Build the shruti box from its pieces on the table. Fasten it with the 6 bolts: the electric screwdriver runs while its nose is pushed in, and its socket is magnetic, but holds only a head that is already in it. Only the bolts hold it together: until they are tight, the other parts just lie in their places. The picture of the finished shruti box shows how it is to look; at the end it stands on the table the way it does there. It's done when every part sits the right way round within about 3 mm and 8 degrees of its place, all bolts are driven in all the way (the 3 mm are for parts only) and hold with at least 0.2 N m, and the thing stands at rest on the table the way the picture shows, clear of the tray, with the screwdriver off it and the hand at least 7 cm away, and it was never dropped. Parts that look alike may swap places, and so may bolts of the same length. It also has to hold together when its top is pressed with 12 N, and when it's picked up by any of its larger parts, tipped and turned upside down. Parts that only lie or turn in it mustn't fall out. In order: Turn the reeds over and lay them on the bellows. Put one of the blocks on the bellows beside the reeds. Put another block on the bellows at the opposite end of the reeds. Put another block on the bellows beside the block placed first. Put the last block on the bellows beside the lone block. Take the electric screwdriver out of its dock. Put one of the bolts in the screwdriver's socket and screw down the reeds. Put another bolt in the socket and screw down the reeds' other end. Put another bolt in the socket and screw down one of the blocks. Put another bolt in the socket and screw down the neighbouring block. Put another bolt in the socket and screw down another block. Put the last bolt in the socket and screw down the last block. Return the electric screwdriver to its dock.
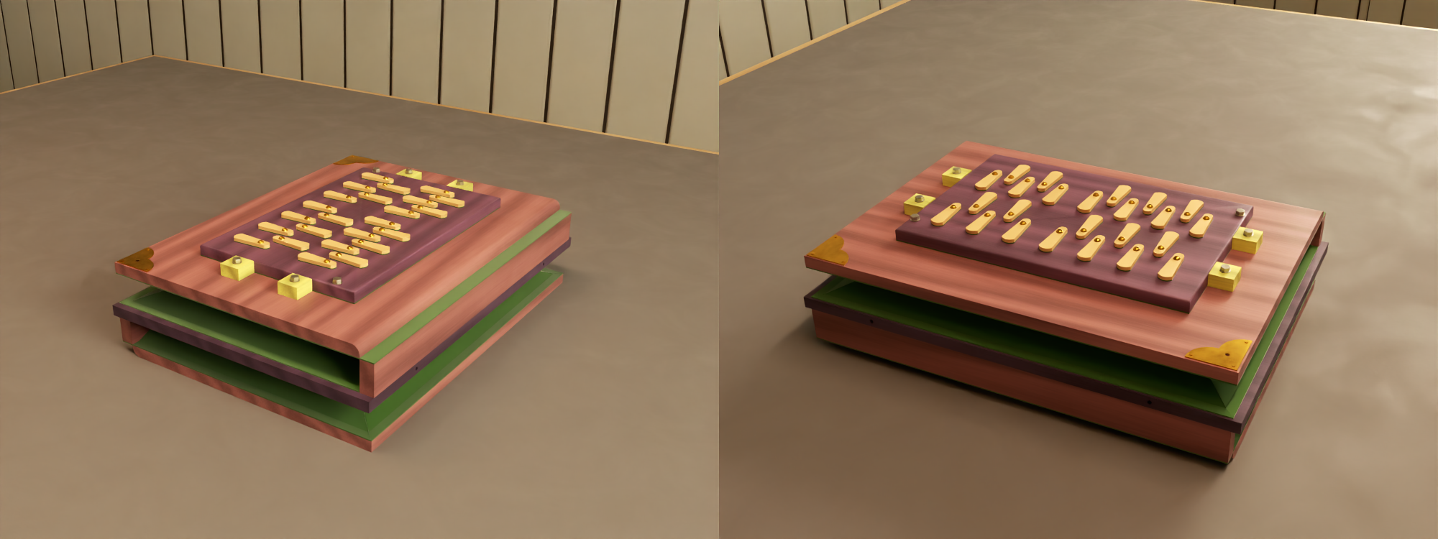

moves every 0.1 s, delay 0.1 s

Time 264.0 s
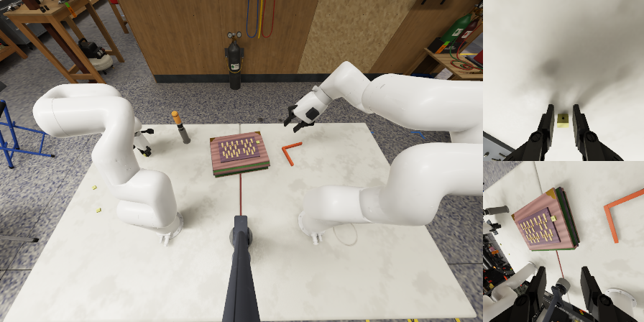C558 R556630378452587492586546477050e580553279 L359690383498600494591500459027e414565324

R517484493491529482500
R517484493493529482500
R517485492495529483500
R516485493496529484500
R515485493498528485500
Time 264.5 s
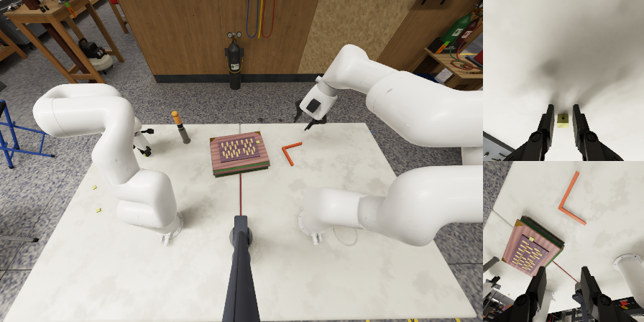C558 R565621374479598497569513429050e576555269 L359690383498600494591500459027e414565324

R513487494499525487500
R510490496500519490500
R507496497500512494500
R503498499500505497500
hold
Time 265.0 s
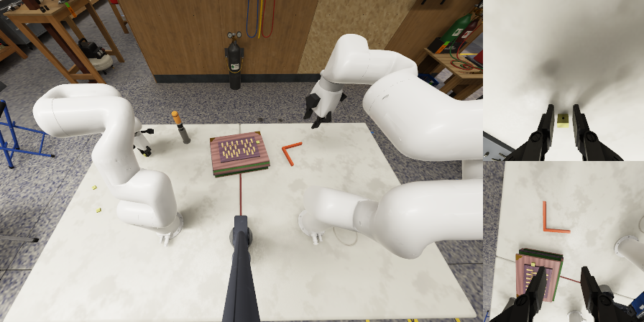C558 R572615371499600501536501407050e571557264 L359690383498600494591500459027e414565324

R499500500
hold
hold
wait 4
L500500500500500500473
hold
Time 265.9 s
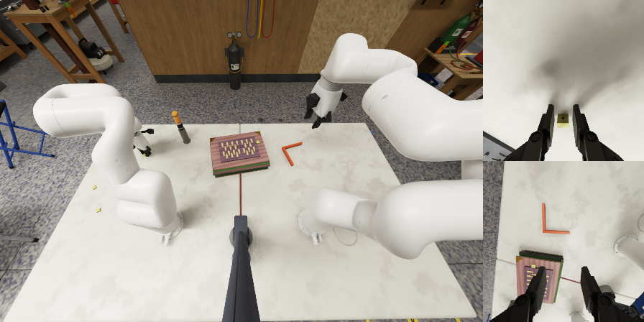C558 R572615371500600500535500407050e571557264 L359690383498600494591500459027e414565324

hold
hold
hold
hold
hold
